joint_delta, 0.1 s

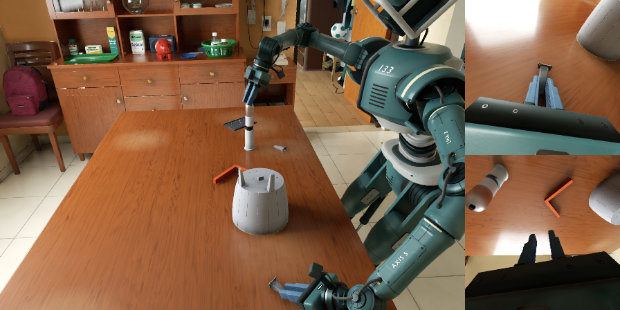R joints 108 52 -100 110 -93 70 -143, 509 -185 270, 39 16 -91, -39 92 0, 25. L joints 64 74 -115 64 18 49 -129, 460 477 18, 63 -59 -50, -68 -73 0, 14. Torso joints 378. Base. Camera 593 1052 716, -1 -88 -48, -100 3 -3

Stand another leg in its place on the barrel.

L539532500540455485538486 B500500500
